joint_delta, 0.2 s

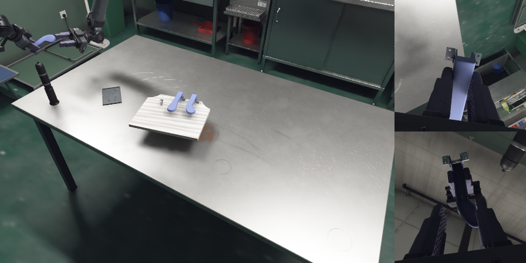R joints 18 32 -66 40 -32 88 -34, 344 -193 255, 25 95 21, -79 32 -52, 40. L joints 46 26 -98 92 -16 -21 4, 382 -78 269, 21 -64 -73, 79 -33 52, 23. Torso joints 732. Base. Camera -874 728 900, 32 -66 -68, -90 -44 1

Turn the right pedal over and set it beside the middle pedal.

R494522526527469451509500 L526508485526478483467477
